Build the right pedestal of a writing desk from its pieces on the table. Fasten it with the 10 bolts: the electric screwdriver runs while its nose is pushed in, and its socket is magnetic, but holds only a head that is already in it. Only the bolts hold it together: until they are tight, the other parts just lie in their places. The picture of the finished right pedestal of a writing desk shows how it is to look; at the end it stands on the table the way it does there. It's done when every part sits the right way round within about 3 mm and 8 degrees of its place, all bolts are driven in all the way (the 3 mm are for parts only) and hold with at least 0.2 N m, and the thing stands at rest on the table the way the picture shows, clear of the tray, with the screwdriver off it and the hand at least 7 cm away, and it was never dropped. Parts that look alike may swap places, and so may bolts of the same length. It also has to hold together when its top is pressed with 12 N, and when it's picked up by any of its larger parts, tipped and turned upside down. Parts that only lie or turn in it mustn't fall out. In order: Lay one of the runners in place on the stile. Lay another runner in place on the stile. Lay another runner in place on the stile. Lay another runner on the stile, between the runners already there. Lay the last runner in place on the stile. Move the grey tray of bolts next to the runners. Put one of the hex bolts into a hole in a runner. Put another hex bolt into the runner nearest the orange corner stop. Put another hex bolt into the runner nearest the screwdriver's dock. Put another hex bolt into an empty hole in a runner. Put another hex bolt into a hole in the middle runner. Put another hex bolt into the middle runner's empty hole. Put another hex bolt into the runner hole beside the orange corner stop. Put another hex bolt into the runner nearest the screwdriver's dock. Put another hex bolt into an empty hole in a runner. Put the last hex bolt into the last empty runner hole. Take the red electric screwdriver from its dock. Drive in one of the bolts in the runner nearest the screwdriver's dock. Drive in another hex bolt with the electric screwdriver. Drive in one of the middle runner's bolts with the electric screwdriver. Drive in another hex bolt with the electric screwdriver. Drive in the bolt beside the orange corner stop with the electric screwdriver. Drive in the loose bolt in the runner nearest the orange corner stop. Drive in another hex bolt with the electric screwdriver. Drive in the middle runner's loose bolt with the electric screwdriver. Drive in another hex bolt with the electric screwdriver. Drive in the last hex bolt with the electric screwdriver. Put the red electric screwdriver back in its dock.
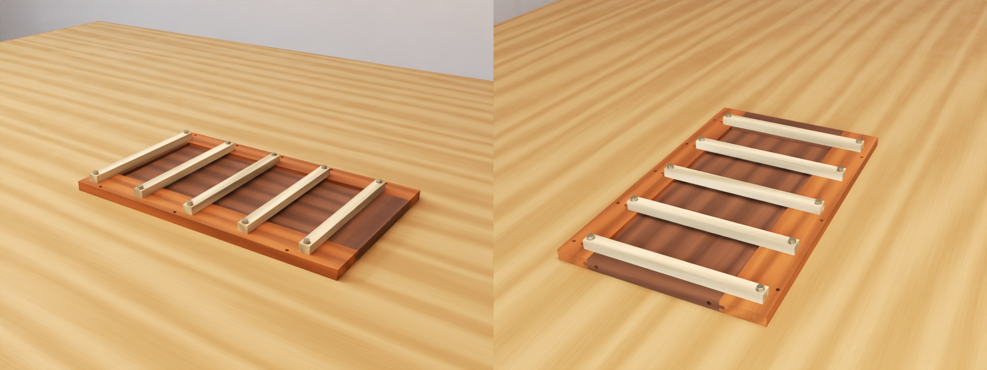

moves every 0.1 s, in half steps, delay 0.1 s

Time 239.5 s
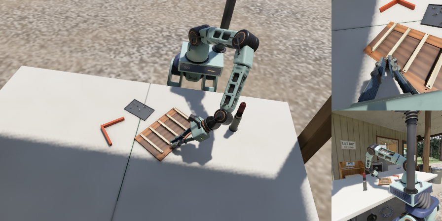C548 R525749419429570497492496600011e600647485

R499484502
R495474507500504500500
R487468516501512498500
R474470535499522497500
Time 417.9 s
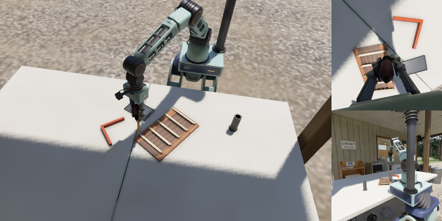C548 R478717433500600497421502562030e534623499

R498504499
hold
hold
hold
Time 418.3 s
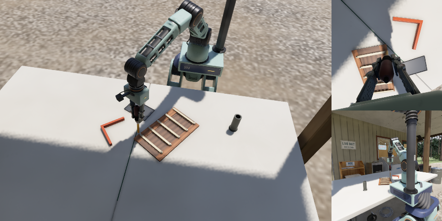C548 R478718433499600498421501562030e535624499

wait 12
R503498497
R508498497
R510500495
R510500495
R508500497
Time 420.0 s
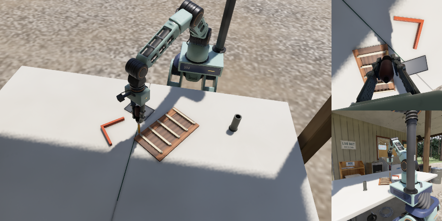C548 R479718432499600498421501562030e535624498

R505502498
R504502500
R502504501
R501504503
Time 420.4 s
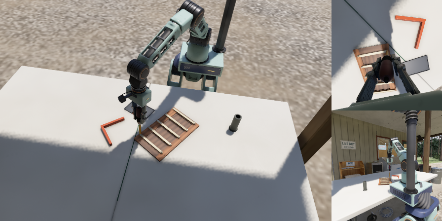C548 R480719432499600498421501562030e536624498

R499506502
R500508500
R500512500
R500512500
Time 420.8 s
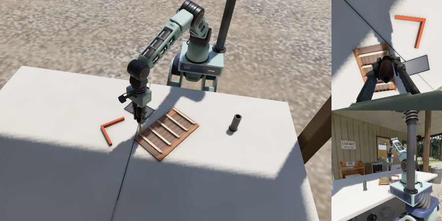C548 R480719432499600498421500562030e536624498

R500512500
R498512499
R497512501
hold
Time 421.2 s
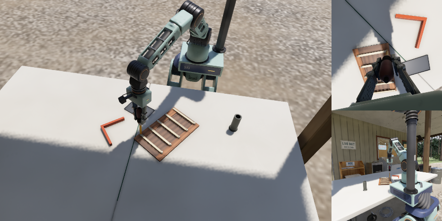C548 R480720432500600498421501561030e535624498

R502510501
hold
hold
hold
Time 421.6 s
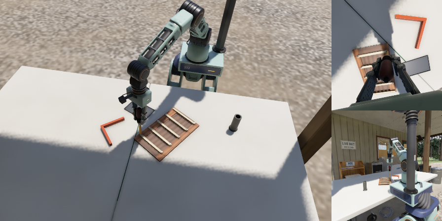C548 R480721432499600498421501562030e536624498

hold
hold
hold
hold
